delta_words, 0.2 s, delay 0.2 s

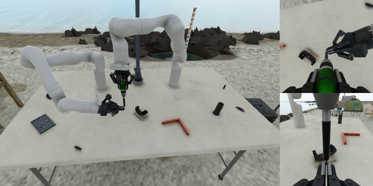R -109 615 615, 88 35 32, 35 0 -94, 2. L -85 447 625, 0 100 -1, -100 0 8, 30. Camera 741, 1 62 78, 100 -2 0

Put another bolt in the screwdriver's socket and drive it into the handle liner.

R up 1 close 2 L down 12 near 1 tipaway 0 close 10
